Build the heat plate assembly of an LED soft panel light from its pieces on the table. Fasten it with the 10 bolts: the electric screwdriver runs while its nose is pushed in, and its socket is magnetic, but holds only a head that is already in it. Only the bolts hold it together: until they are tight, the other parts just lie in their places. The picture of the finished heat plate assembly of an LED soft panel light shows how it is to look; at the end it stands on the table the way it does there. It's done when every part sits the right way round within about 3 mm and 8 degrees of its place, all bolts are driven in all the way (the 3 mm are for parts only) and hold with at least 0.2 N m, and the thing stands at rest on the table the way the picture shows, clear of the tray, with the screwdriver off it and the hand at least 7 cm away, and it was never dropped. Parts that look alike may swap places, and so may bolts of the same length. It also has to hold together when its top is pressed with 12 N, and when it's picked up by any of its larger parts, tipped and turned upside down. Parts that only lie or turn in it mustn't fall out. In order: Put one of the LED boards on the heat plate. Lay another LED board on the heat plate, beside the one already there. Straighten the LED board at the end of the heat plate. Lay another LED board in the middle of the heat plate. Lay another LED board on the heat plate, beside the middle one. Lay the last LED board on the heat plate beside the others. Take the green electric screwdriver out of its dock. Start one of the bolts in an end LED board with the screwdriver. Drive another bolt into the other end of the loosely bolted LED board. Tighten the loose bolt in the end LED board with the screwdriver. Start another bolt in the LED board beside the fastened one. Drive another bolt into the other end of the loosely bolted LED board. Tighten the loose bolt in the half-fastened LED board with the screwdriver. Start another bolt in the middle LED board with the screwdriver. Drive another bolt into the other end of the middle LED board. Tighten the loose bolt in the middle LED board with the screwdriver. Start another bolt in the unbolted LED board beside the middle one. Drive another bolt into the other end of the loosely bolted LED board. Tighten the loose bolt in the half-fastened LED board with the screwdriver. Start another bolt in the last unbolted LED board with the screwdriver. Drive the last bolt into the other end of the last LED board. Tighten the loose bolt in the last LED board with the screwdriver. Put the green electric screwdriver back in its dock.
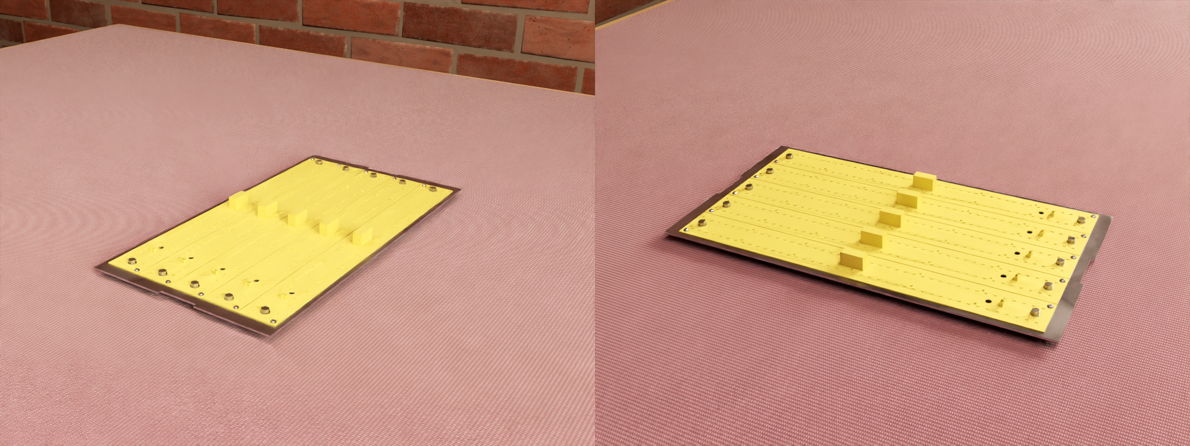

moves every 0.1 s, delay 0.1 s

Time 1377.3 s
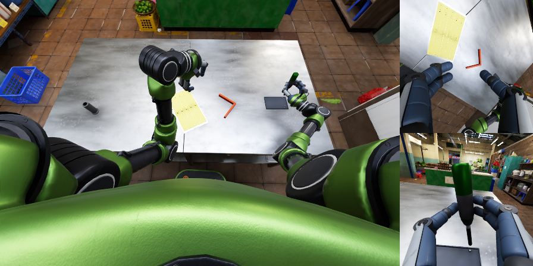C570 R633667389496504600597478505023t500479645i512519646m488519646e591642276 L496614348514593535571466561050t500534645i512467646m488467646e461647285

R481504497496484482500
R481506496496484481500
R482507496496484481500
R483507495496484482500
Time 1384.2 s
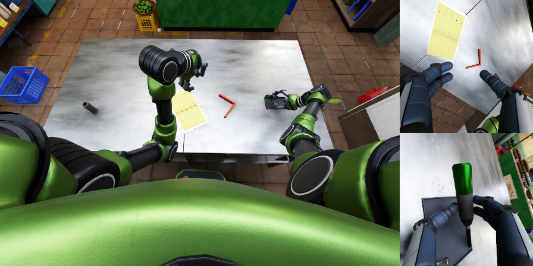C570 R619691382449553568514427567023t500478645i512519646m488519646e595631290 L496614348514593535571466561050t500534645i512467646m488467646e461647285

R502498500
R502498500
hold
Rm500485495
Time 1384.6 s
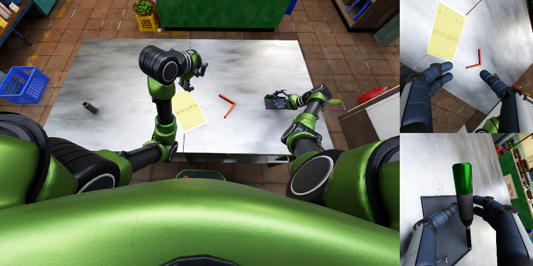C570 R620691382449553568514428567023t500478645i512519646m488518646e597630291 L496614348515593535571466561050t500534645i512467646m488467646e461647285

hold
hold
hold
R501498500
hold
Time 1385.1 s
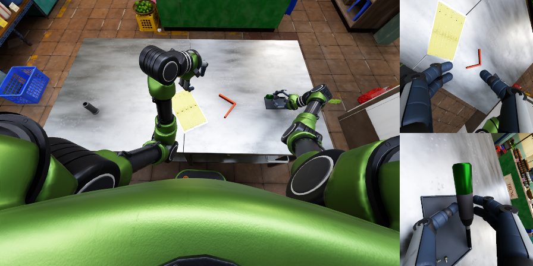C569 R620691382449553568514428568023t500478645i512519646m488518646e597630291 L496614348515593535571466561050t500534645i512467646m488467646e461647285

hold
hold
hold
hold
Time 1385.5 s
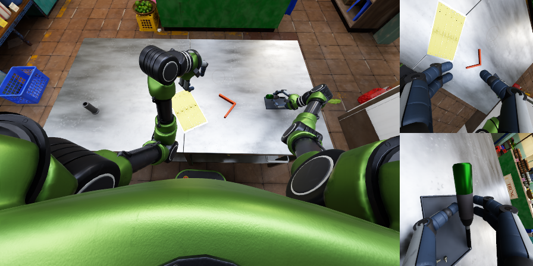C569 R621691382449553568514428568023t500478645i512519646m488518646e597630291 L496614348515593535571466561050t500534645i512467646m488467646e461647285

hold
hold
hold
hold
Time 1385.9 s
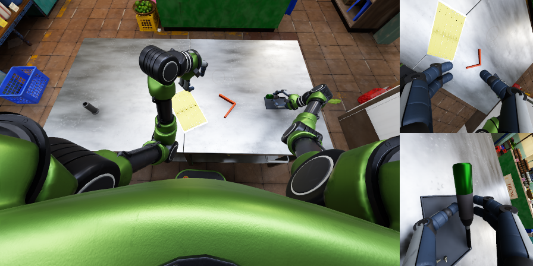C569 R621691382449553568514428568023t500478645i512519646m488518646e597630291 L496614348515593535571466561050t500534645i512467646m488467646e461647285

hold
hold
hold
hold
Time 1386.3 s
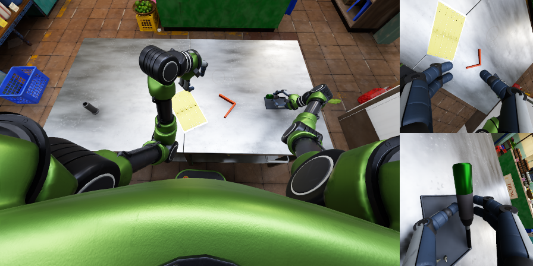C569 R621691382449553568514428568023t500478645i512519646m488518646e597630291 L496614348514593535571466561050t500534645i512467646m488467646e461647285

hold
hold
Ri500482492
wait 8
R500499499
R500500499500499500500
R501500499500498500500
hold
R502500499501499499500
R503501500
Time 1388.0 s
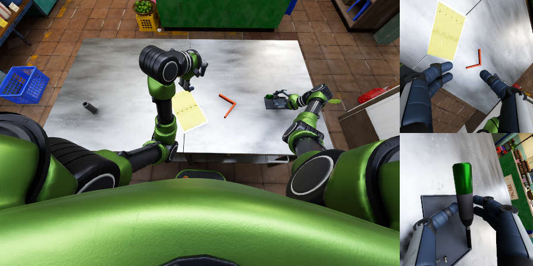C569 R621691382448553567513428568023t500478645i512519646m488518646e598629292 L496614348515593535571466561050t500534645i512467646m488467646e461647285

R503502500501499498500
R502502500501500497500
R501502500502500496500
R501502500502500495500
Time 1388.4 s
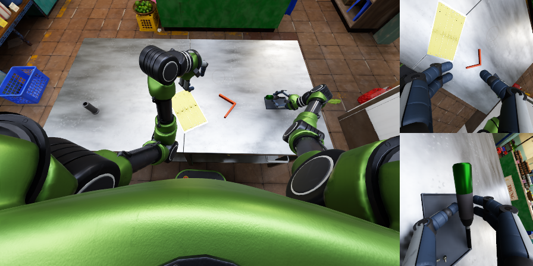C569 R621692382448554567512427567023t500478645i512519646m488518646e598629292 L496614348515593535571466561050t500534645i512467646m488467646e461647285

R501502499502500495500
R500503499502500495500
R500503499502500495500
R500503499502500495500
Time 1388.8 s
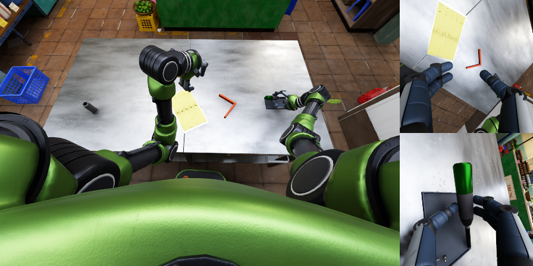C569 R621693382451555568508425566023t500478645i512519646m488518646e596632290 L496614348515593535571466561050t500534645i512467646m488467646e461647285

R500503499502500496500
R500502499502500496500
R500503499502500496500
R500502499502500496500
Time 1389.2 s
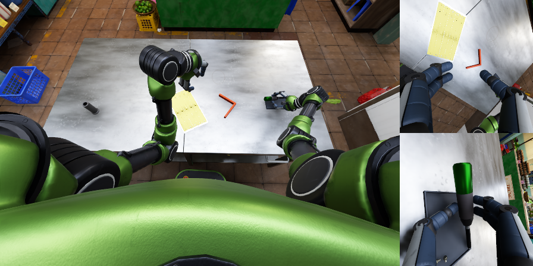C569 R620694382454556569504424565023t500478645i512519646m488518646e593634289 L496614348515593535571466561050t500534645i512467646m488467646e461647285

R499500499
R498497498500500500500
R498494498499501502500
R498492498499501504500
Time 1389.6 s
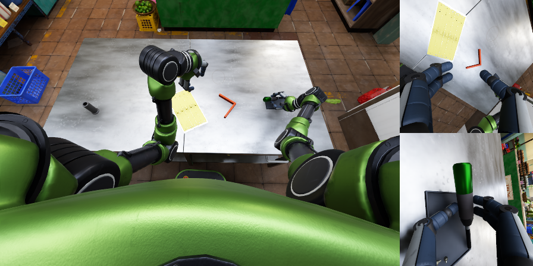C569 R620695382456556570502423564023t500478645i512519646m488518646e592636287 L496614348515593535571466561050t500534645i512467646m488467646e461647285

R496489497498501505500
R494486496498500507500
R492484496497500508500
R492483496497500508500
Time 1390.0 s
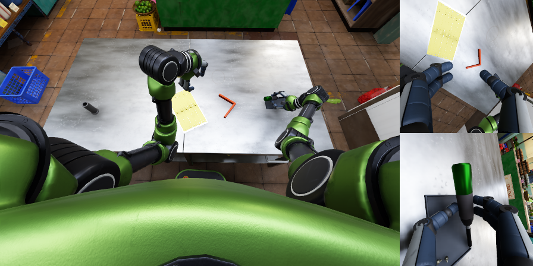C570 R618692381453555569507425565023t500478645i512518645m488519646e592635287 L496614348514593535571466561050t500534645i512467646m488467646e461647285

R492486496498500506500
R493489497
hold
R496496498
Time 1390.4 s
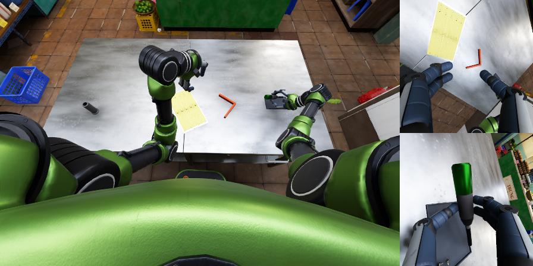C570 R616688380449554567512427567023t500478645i512518645m488519646e592635287 L496614348514593535571466561050t500534645i512467646m488467646e461647285

hold
hold
Ri500482493
hold
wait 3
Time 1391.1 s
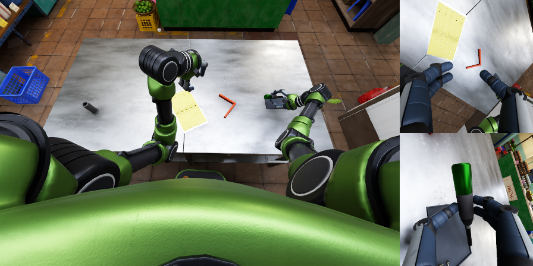C570 R615687380449554567513427567023t500478645i512519645m488519646e592635287 L496614348514593535571466561050t500534645i512467646m488467646e461647285

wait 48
Ri500483493
hold
hold
hold
hold
hold
hold
hold
hold
R497491499500501501500 L494501505499499500500
R493482500 L488503513499498500500
R479478502500501504500 L480507523497496501500
R462481504499501506500 L472512530496495502500
R448486505499502509500 L466516536495494502500
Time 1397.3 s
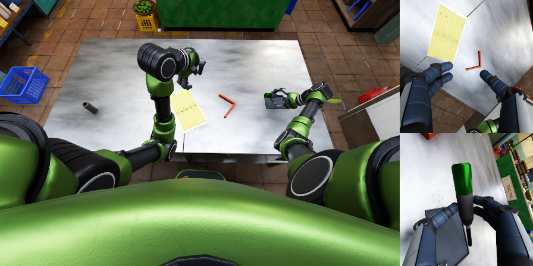C570 R613683380449553568515428568023t500478645i512519645m488519646e590636286 L493615352513593534570467563050t500534645i512467646m488467646e459646286

R440488504498502511500 L463518541495494502500
R439488503498503512500 L461518544495493502500
R440489502498503512500 L461517545495493502500
R441490502498503512500 L461517544495493502500
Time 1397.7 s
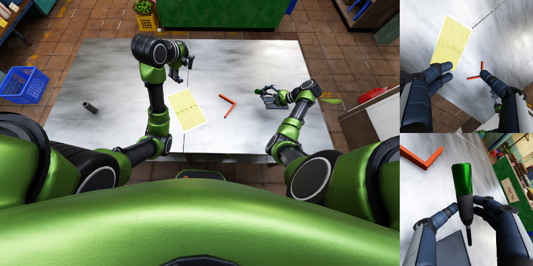C570 R595679382445548568525432569023t500478645i512519645m488519646e583641283 L481621365509596528566473570050t500534645i512467646m488467646e454644291

R442490503499502512500 L462516544495493502500
R442490504499502512500 L463517542495493502500
R443490505499502512500 L464516540496493502500
R443490505498503512500 L466515536496493502500
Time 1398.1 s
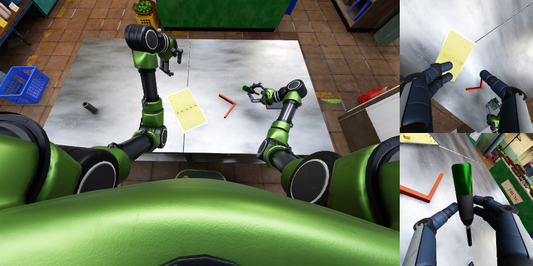C570 R575676383441542569536437569023t500479645i512519645m488519646e575645280 L468627381505597522561480577050t500534645i512467646m488467646e450641298

R443490505498503512500 L470514532497494502500
R442491505498503512500 L475511527497496502500
R442492505499502512500 L480510522498497502500
R442493504499502512500 L487506514499498501500
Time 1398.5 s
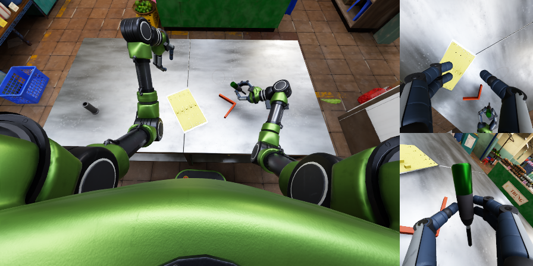C570 R555673385438536570547445569023t500479645i512519645m488519646e569648277 L458632392501599517555485582050t500534645i512467646m488467646e446637303

R443493502499503512500
R444493501499503511500
R446494500498503511500
R446494502498503512500 L500499499
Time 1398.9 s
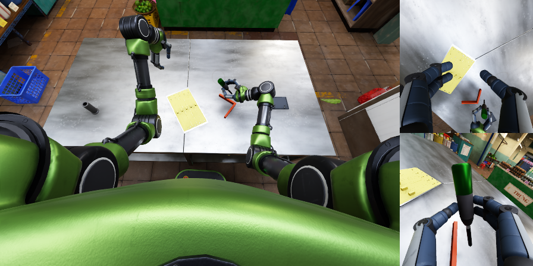C570 R538671387437529571555452569023t500479645i512519645m488519646e563649274 L455634396500599516554487583050t500534645i512467646m488467646e445636305

R445496504498503512500
R444495505499503512500
R444494505499502511500m500484494
R445494505499502512500
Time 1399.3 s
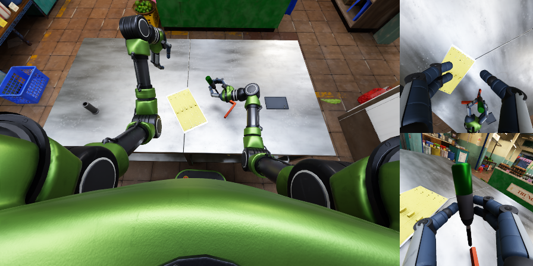C570 R517669388436522573564463567023t500479645i512519645m488519646e558650273 L455634396500599516554486583050t500534645i512467646m488467646e445636305

R445495505498503512500
R445496504498503512500
R444495503498503511500
R444496503499503511500
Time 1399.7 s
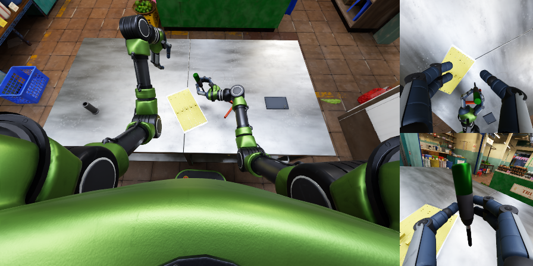C570 R498668390436515575571474566023t500479645i512519645m488519646e553650274 L455634396500599516554486583050t500534645i512467646m488467646e445636305

R445497504499503511500
R446499504499503512500
R446498504499502512500
R448498503498502511500
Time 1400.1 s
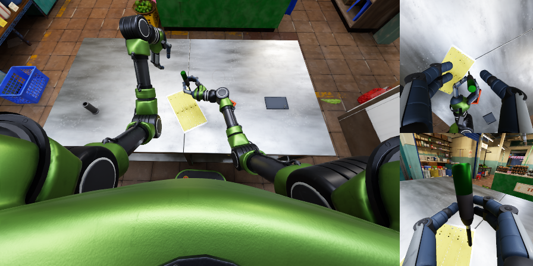C570 R481667392437508577575484564023t500479645i512518645m488519646e548648277 L455634396500599516554486583050t500534645i512467646m488467646e445636305

R451498502499502510500i500483494
R458500502499502508500
R467503502499502507500
R479506502
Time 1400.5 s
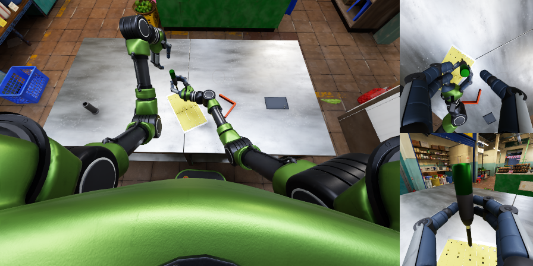C570 R464667393438502578578495562023t500479645i512519646m488519646e541645281 L455634396500599516554486583050t500534645i512467646m488467646e445636305

R490511500
R497509499500500501500
hold
hold
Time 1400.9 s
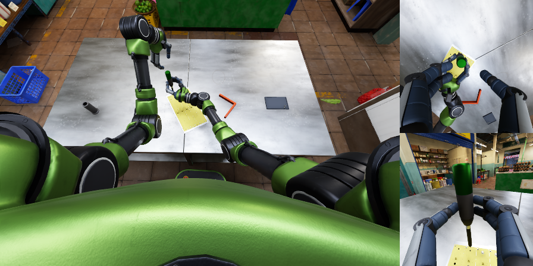C570 R456670394439500579579500561023t500479645i512519646m488519646e537643285 L455634396500599516554486583050t500534645i512467646m488467646e446636305

R501499499
hold
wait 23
R501499497
R502499496
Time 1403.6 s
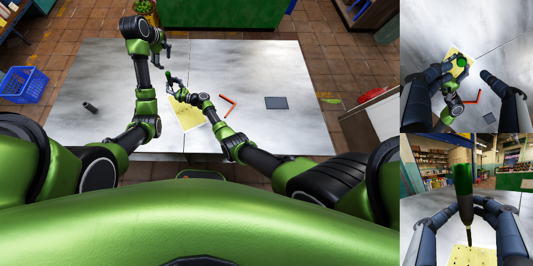C570 R456671394439499579579500561023t500479645i512519646m488519646e537642285 L455634396500599516554486583050t500534645i512467646m488467646e445636305

R502500496
R502501497
hold
R501501499
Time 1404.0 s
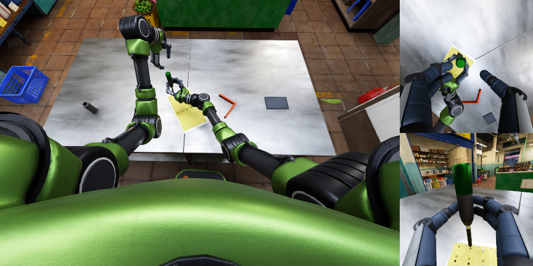C570 R457671393439499579579500561023t500479645i512519646m488519646e537643285 L455634396500599516554486583050t500534645i512467646m488467646e445636305

R501501499
hold
R501500498
hold
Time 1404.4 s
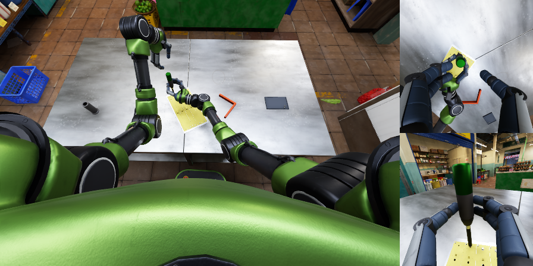C570 R457672393439499579579500561023t500479645i512519646m488519646e537643285 L455634396500599516554486583050t500534645i512467646m488467646e446636305

hold
R500499498
R501500498
hold
R501500499
R501500499
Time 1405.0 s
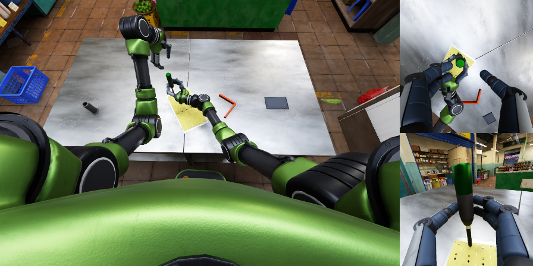C570 R457673393439500579579500561023t500479645i512519646m488519646e537643285 L455634396500599516554486583050t500534645i512467646m488467646e446636305

R501501499
R502502499
R501503499
R501498499
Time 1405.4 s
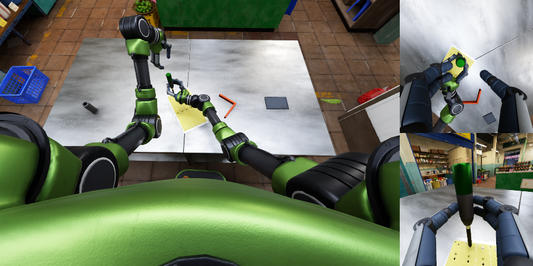C570 R457673393439499579579500561023t500479645i512519646m488519646e537643285 L455634396500599516554486583050t500534645i512467646m488467646e445636305

hold
hold
hold
hold
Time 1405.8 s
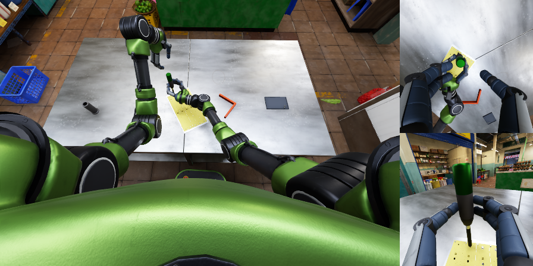C570 R457673393439500579579500561023t500479645i512519646m488519646e537643285 L455634396500599516554486583050t500534645i512467646m488467646e445636305

hold
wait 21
R501498499
R501497499
R500496499
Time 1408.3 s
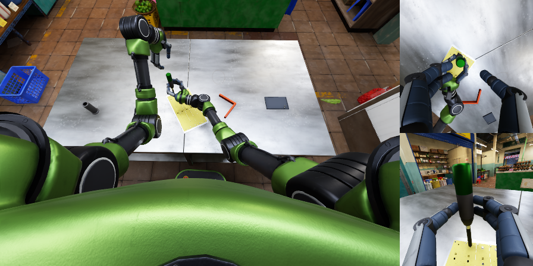C570 R457673393439500579579500561023t500479645i512519646m488519646e537643285 L455634396500599516554486583050t500534645i512467646m488467646e445636305

R499496499
R499497500
R499498500
hold
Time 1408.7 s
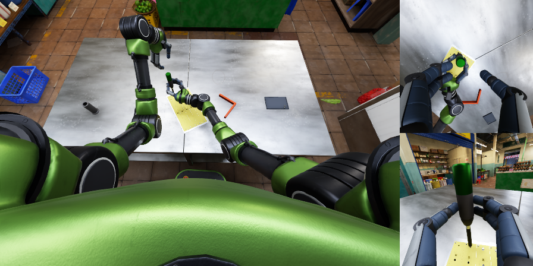C570 R457672393439500579579500561023t500479645i512519646m488519646e537643285 L455634396500599516554486583050t500534645i512467646m488467646e445636305

hold
R501500498
hold
R501500498
hold
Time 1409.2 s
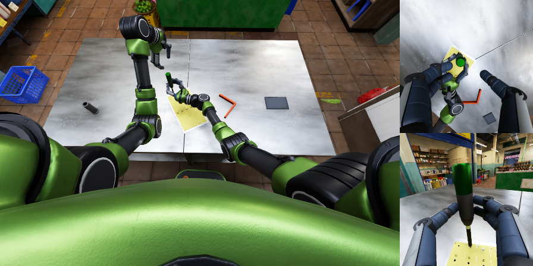C570 R456672393439499579579500561023t500479645i512519646m488519646e537642285 L455634396500599516554486583050t500534645i512467646m488467646e446636305

R501500499
hold
R501500499
hold
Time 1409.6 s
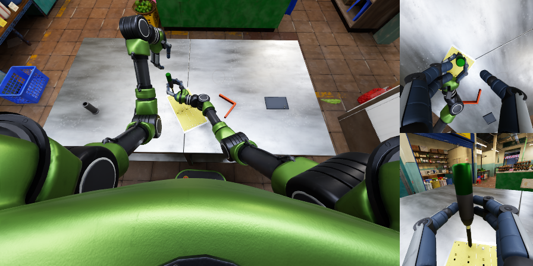C570 R457673393439500579579500561023t500479645i512519646m488519646e537642285 L455634396500599516554486583050t500534645i512467646m488467646e446636305

R501500499
R501500499
R501501499
R501501499
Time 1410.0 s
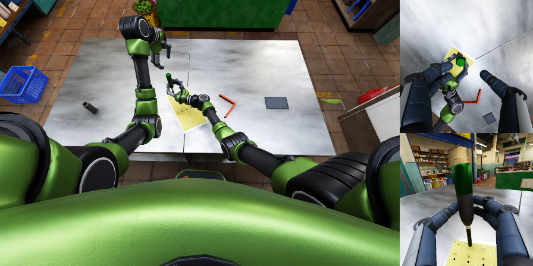C570 R457673393439499579579500561023t500479645i512519646m488519646e537642286 L455634396500599516554486583050t500534645i512467646m488467646e445636305

R501502499
R501502499
R501502499
R501498499
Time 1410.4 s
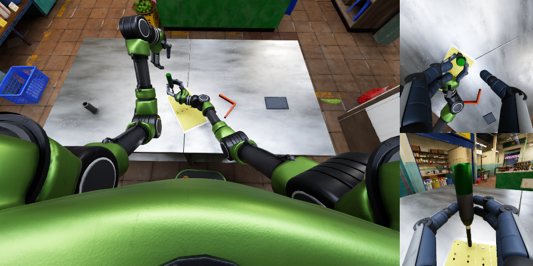C570 R457674393439499579579500561023t500479645i512519646m488519646e537642286 L455634396500599516554486583050t500534645i512467646m488467646e445636305

hold
hold
hold
hold
